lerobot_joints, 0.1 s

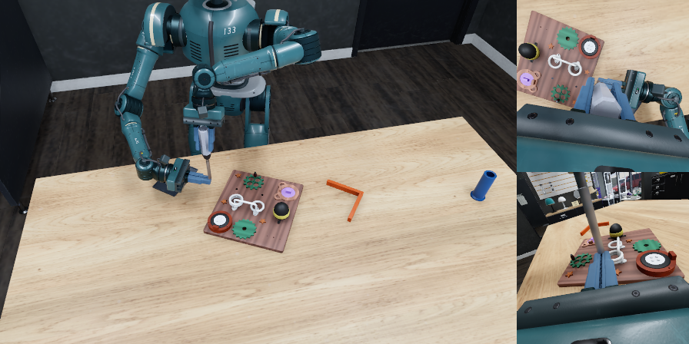R joints 43 18 -53 63 -50 56 -93, 520 50 96, 0 99 -10, 100 0 0, 1. L joints 113 22 -107 93 -87 74 -110, 530 60 255, 34 0 -94, 0 -100 0, 28. Torso joints 358. Base. Camera 1373 361 1044, -69 -11 -72, -15 99 -1
{"right_j1.pos": 43.1, "right_j2.pos": 17.6, "right_j3.pos": -52.8, "right_j4.pos": 63.5, "right_j5.pos": -50.3, "right_j6.pos": 56.5, "right_j7.pos": -92.9, "right_grip.pos": 1, "left_j1.pos": 113.5, "left_j2.pos": 21.8, "left_j3.pos": -106.5, "left_j4.pos": 93.0, "left_j5.pos": -87.4, "left_j6.pos": 74.5, "left_j7.pos": -109.5, "left_grip.pos": 25, "t1.pos": 357.8, "forward.pos": 0.0, "left.pos": 0.0, "turn_left.pos": 0.0}

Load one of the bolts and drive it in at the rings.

{"right_j1.pos": 43.1, "right_j2.pos": 17.7, "right_j3.pos": -52.9, "right_j4.pos": 63.6, "right_j5.pos": -50.3, "right_j6.pos": 56.4, "right_j7.pos": -92.8, "right_grip.pos": 6, "left_j1.pos": 113.4, "left_j2.pos": 21.6, "left_j3.pos": -106.7, "left_j4.pos": 93.0, "left_j5.pos": -87.5, "left_j6.pos": 74.6, "left_j7.pos": -109.5, "left_grip.pos": 0, "t1.pos": 357.9, "forward.pos": 0.0, "left.pos": 0.1, "turn_left.pos": 0.0}
